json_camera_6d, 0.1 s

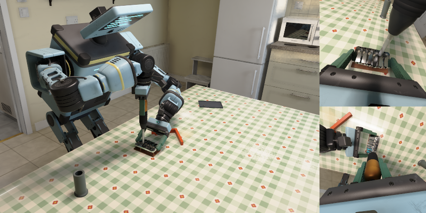R -71 17 1098, -3 91 41, -10 41 -91, 34. L -53 167 1167, -48 75 -46, -84 -24 49, 104. Base. Camera 1429, 3 -91 -41
{"right": {"position": [-0.071, 0.017, 1.098], "rotation": [0.995, 0.064, -0.081, -0.100, 0.409, -0.907], "gripper": 0.034}, "left": {"position": [-0.053, 0.167, 1.167], "rotation": [-0.254, -0.616, -0.746, -0.841, -0.241, 0.485], "gripper": 0.104}, "base": [0.000, 0.000, 0.000]}

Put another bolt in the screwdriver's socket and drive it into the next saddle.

{"right": {"position": [-0.071, 0.019, 1.098], "rotation": [0.994, 0.069, -0.086, -0.107, 0.410, -0.906], "gripper": 0.000}, "left": {"position": [-0.053, 0.167, 1.167], "rotation": [-0.253, -0.616, -0.746, -0.841, -0.241, 0.485], "gripper": 0.099}, "base": [0.000, 0.000, 0.000]}
